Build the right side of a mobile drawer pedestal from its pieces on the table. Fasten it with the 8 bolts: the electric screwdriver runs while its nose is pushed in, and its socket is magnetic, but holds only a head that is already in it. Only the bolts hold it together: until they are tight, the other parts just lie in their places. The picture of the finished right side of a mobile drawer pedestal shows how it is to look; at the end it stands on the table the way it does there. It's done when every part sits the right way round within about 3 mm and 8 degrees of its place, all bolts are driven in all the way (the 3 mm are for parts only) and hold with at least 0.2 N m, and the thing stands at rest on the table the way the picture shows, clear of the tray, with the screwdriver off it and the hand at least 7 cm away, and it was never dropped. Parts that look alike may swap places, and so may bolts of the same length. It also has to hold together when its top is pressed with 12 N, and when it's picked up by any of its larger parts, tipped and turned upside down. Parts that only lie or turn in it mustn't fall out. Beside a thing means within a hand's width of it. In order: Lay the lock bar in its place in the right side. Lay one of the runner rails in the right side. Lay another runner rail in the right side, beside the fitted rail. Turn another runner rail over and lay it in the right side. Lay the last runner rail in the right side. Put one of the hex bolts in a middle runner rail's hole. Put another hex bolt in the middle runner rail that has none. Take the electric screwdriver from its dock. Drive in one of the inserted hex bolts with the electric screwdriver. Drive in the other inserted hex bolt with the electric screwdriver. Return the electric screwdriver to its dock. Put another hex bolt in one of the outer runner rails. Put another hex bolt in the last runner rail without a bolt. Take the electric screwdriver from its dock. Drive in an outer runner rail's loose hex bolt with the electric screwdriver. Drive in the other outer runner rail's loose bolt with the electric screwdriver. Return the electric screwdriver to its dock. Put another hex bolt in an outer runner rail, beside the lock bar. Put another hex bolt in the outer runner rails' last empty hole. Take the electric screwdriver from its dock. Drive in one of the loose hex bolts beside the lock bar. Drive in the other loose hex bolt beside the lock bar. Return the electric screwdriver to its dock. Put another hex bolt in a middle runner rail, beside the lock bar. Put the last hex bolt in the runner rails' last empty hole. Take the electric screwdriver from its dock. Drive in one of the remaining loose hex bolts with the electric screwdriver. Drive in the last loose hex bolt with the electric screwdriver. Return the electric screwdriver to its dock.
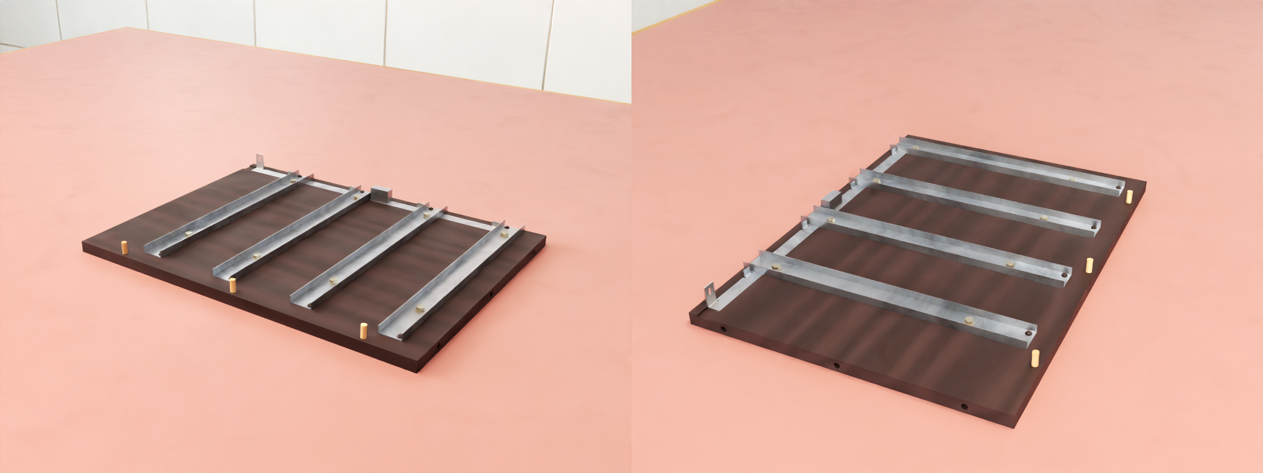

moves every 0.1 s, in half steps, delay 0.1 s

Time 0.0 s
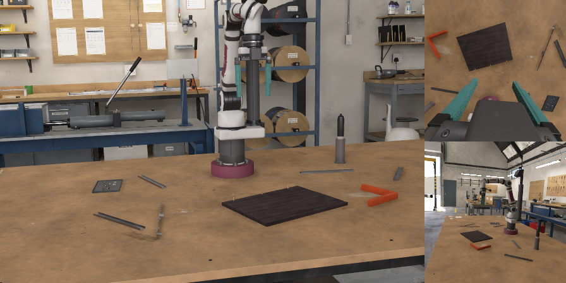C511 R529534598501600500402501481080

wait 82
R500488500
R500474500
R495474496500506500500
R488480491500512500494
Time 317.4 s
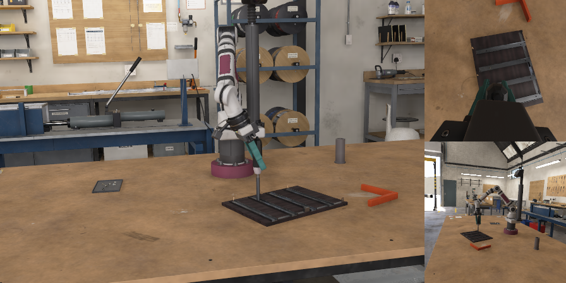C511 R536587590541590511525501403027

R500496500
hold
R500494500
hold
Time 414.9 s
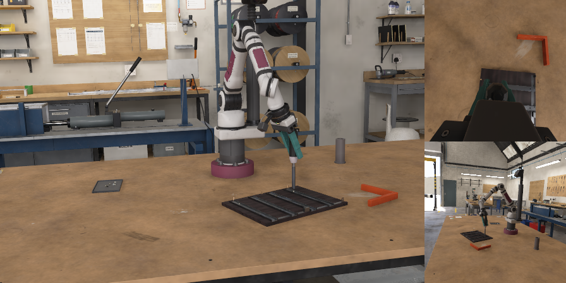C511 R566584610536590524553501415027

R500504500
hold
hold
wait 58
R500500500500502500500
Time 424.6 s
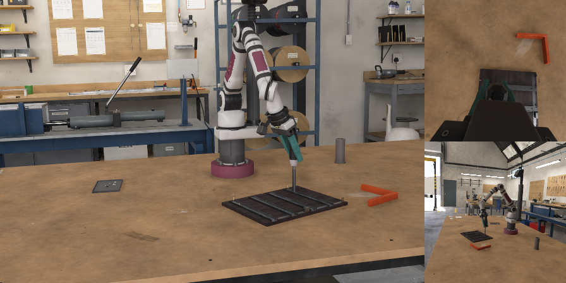C511 R566586610538590522550500414027

hold
R497506501
R497508501
hold
R497508501
R497510501
hold
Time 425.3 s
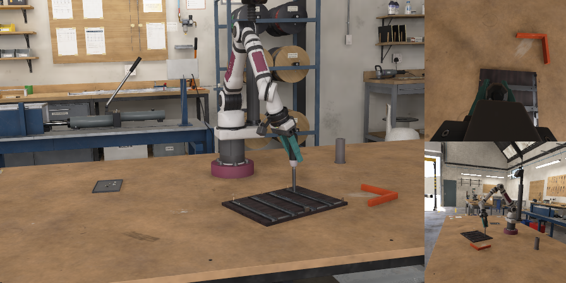C511 R566587610538590522550500413027

hold
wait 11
R500506500
R502502501
R504500500500500506500
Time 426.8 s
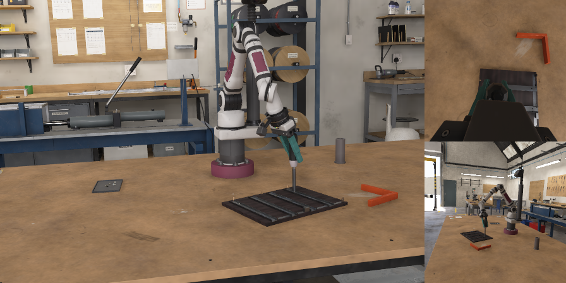C511 R566587610538590523550501413027

R511504500500500511500
R515508499500500517500
R521508501500500523500
R523510500499500525500
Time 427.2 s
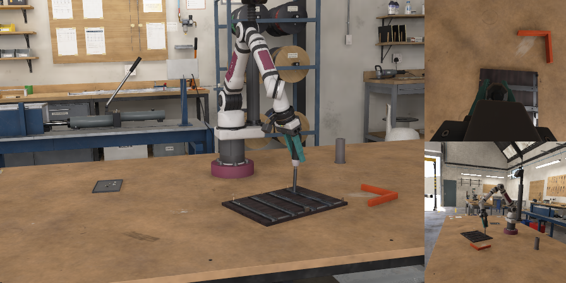C511 R568587610530593523550505414027

R521510501500500523500
R515508499501500515500
hold
R502504501
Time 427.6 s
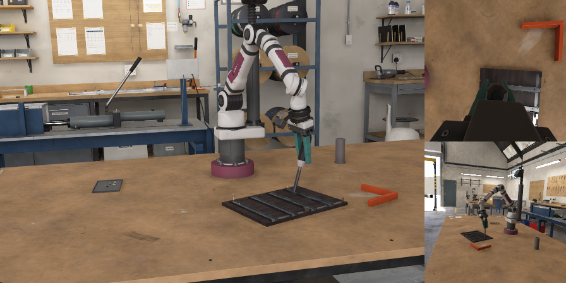C511 R572588610513596523549514414027

hold
hold
hold
R497500501500500496500
R491498501500500489500
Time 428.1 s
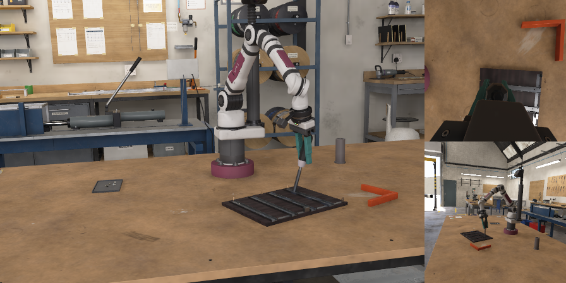C511 R573588610513597523549514414027

R485498501501500481500
R478496502499500474500
R476496502499500474500
R478498501499500478500
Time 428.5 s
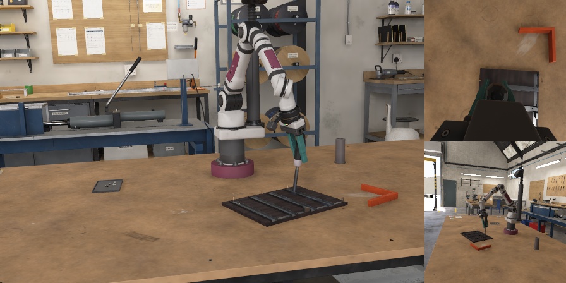C511 R568587610530593522550505413027

R483500500499500485500
R491500501499500491500
hold
R500502500
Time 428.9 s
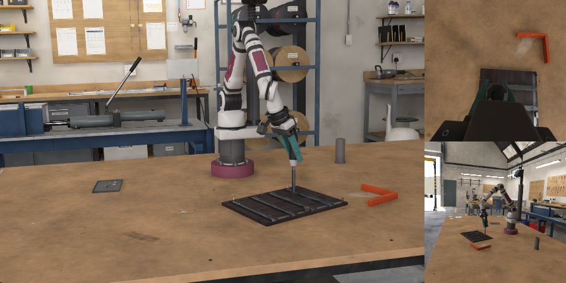C511 R566586610537590522550501413027

hold
hold
hold
hold
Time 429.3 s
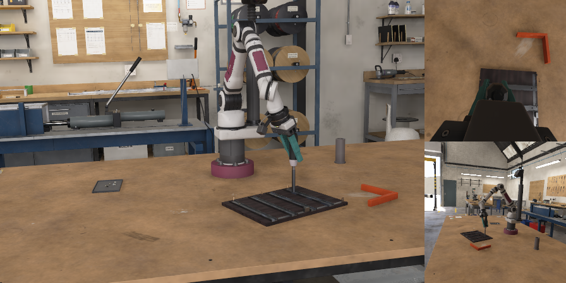C511 R566586610537590522550501413027

hold
hold
hold
hold
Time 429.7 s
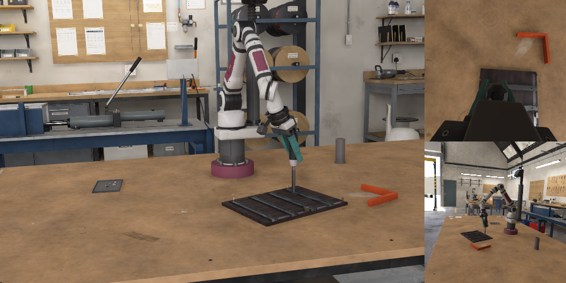C511 R566586610537590522550501413027

hold
hold
hold
hold
hold
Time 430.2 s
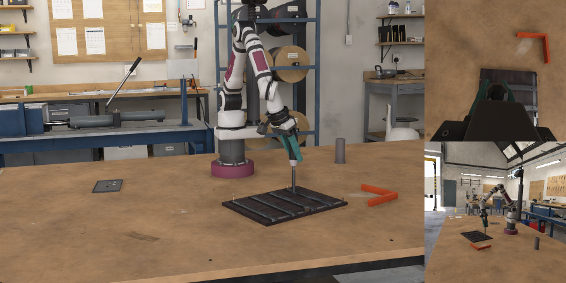C511 R566586610537590522550501413027

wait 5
R500504500
hold
hold
R500504500
hold
R500506500
hold
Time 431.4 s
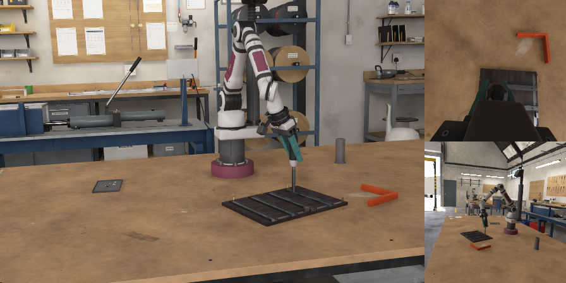C511 R566587610537590522550501413027

R500506500
R500508500
hold
hold
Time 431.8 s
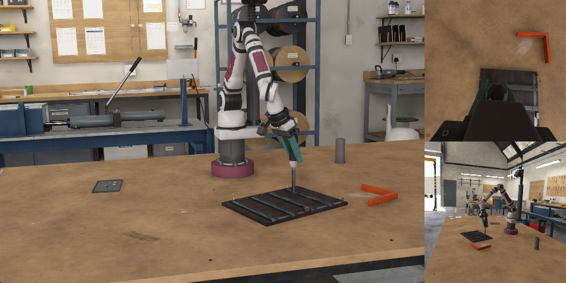C511 R566587610537590522550501413027

hold
hold
hold
hold
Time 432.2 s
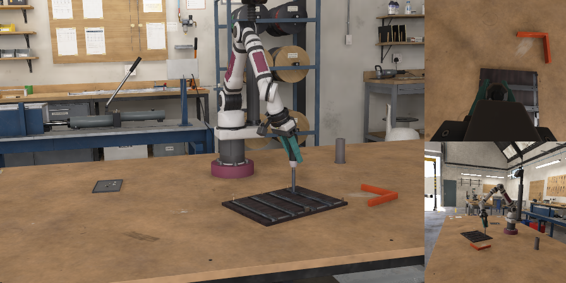C511 R566587610537590522550501413027

hold
hold
hold
hold
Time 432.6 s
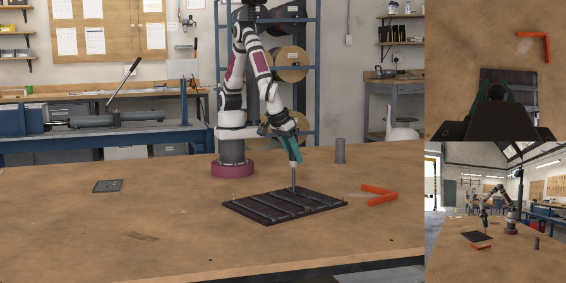C511 R566587610537590522550501413027

hold
hold
hold
hold
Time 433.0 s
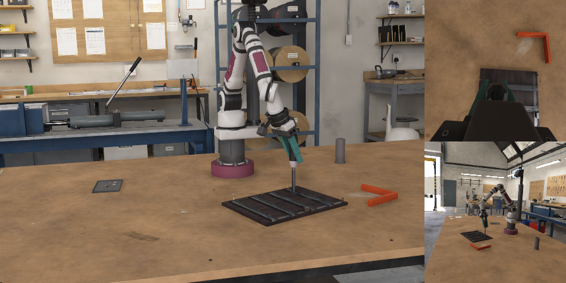C511 R566587610537590522550501413027

hold
R500506500
hold
hold
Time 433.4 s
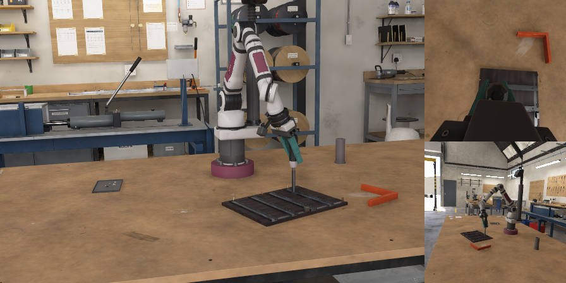C511 R566588610537590522550501413027

R500506500
hold
R500506500
hold
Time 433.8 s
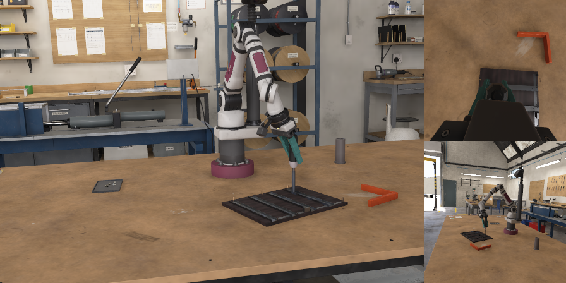C511 R566588610537590523551501414027

R500506500
R500508500
hold
hold
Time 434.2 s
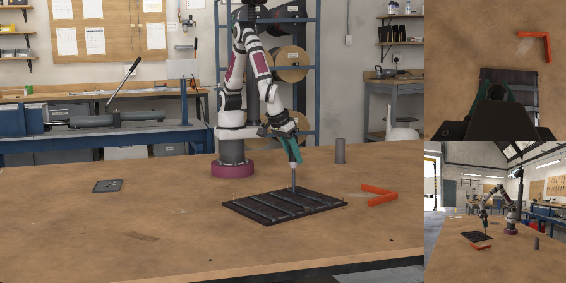C511 R566588610537590522550501413027

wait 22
R500502500500498500500
R500498500500494500500
R500498500
R500498500
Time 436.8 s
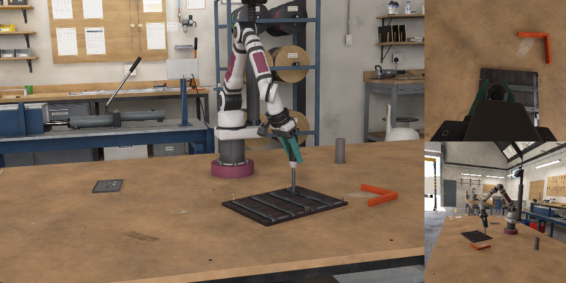C511 R566587610537590523552501414027

hold
R502498501
hold
R500498500
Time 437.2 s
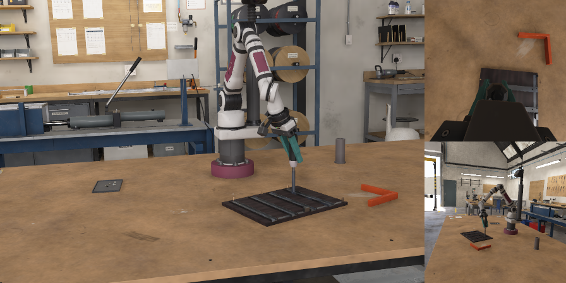C511 R566587610536590523552501415027

R500496500
hold
R500496500
hold
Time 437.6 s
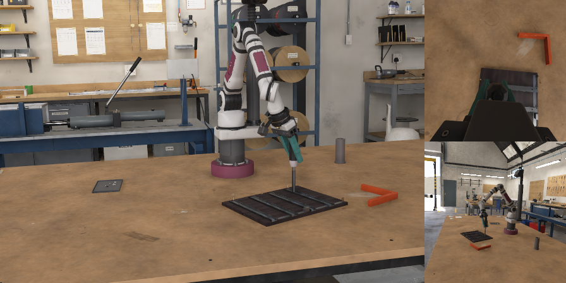C511 R566587610536590523552501415027

R500496500
R500494500
hold
hold
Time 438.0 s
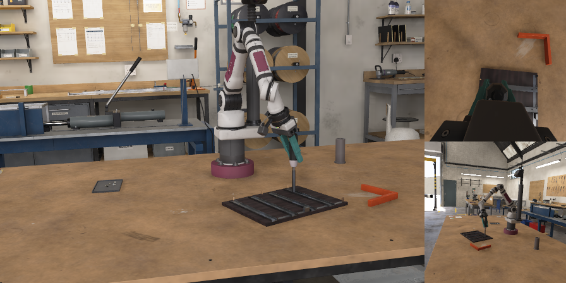C511 R566587610536590523552501415027

R500498500
R500496500
hold
R500496500
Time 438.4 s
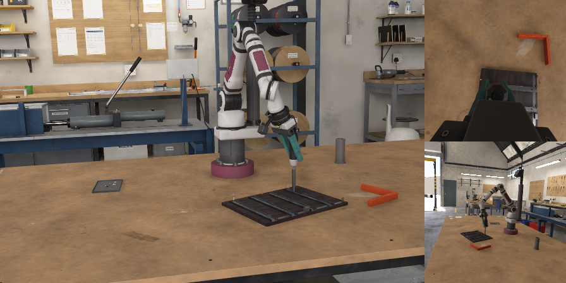C511 R566586610537590523552501415027

hold
hold
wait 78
R498494499
R494478493499502502500
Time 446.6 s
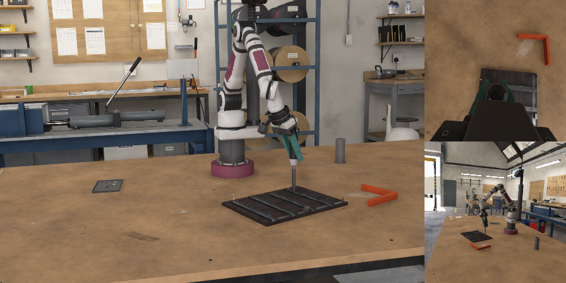C511 R566586610537590523552501415027

R484464481499508502500
R463460461499520502500
R444460445499530504500
R431466438499536504500
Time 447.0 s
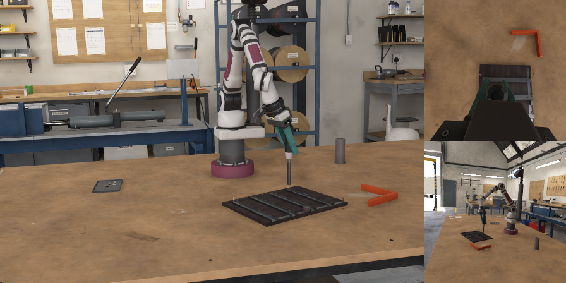C511 R560578603538591519543501410027

R425474438499538502500
R421484443499538502500
R418492446497538501500
R414500449498536499500
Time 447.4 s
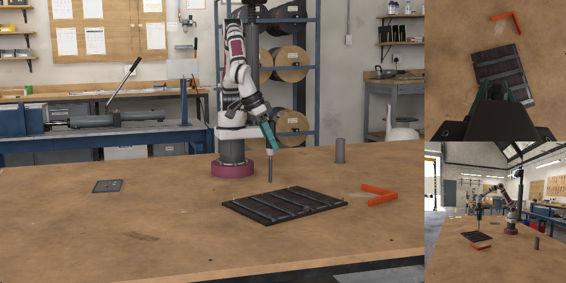C511 R544573590541591507516501401027

R410508454500536500500
R410518460501536498500
R422526469499530497500
R451530482498518499500
